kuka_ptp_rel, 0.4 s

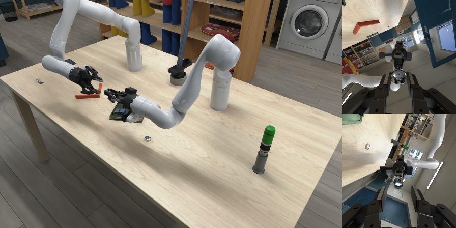R joints -2 59 -3 90 -80 88 -97, 546 -29 212, -12 99 -8, -42 2 91, 47. L joints -26 64 -31 104 -77 65 3, 540 67 207, 10 -99 0, 92 10 38, 31. Camera 1103 897 831, -60 -52 -61, -66 75 0

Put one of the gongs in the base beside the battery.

R: PTP_REL {A1 1.98, A2 0.00, A3 -0.04, A4 0.92, A5 -2.75, A6 -1.11, A7 -0.12}
L: PTP_REL {A1 -0.04, A2 1.01, A3 -0.52, A4 -0.25, A5 -0.05, A6 0.77, A7 0.95}
L: GRIP(0.2)
